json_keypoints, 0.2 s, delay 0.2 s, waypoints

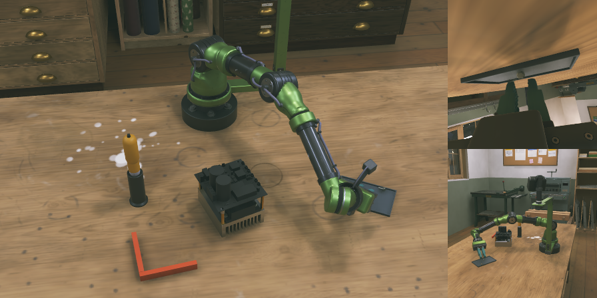R 416 350 34, -59 57 -57, -70 -72 1, 18. Camera 1372 -139 1070, -74 10 -66, 13 99 0
{"arm": {"points": [486.9, 281.1, 102.0, 429.0, 363.4, 33.8, 402.7, 336.4, 34.1]}}

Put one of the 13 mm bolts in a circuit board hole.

{"arm": {"points": [485.4, 281.2, 92.4, 428.4, 363.4, 23.4, 401.9, 336.6, 23.8]}}
